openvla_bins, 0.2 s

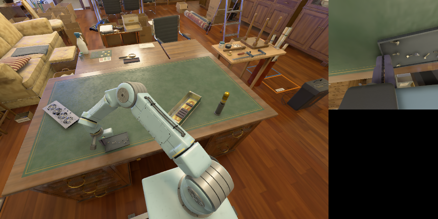R -369 206 807, 10 78 62, 94 -28 21, 3. Base. Camera 1526, 0 -65 -76

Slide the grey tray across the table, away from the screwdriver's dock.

116 129 127 128 132 132 0 128 128 128
